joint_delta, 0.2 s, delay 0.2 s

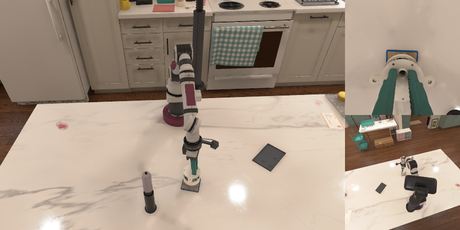R joints -4 40 90 -10 57 93, 457 48 102, 3 7 -100, 95 -30 1, 17. Camera 1133 -48 964, -77 1 -64, 3 100 -2

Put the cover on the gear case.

R499507507506484504483
